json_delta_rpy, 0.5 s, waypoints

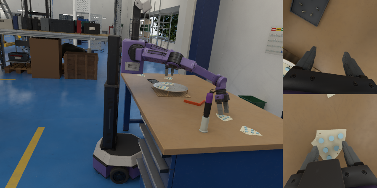R 675 -448 37, 22 -26 -94, -77 -64 0, 66. L 425 373 99, 0 -2 -100, 79 62 -1, 72. Base. Camera 53 -1746 523, 5 95 -29, 100 -2 8

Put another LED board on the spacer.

{"right": {"position": {"x": 0.1, "y": -0.1, "z": -0.1}}, "left": {"position": {"x": 35.0, "y": 229.1, "z": 0.5}, "rotation": {"roll": 0.8, "pitch": 0.0, "yaw": 33.6}}, "base": {"forward": 0.1, "left": 0.0, "turn_left": 0.0}}
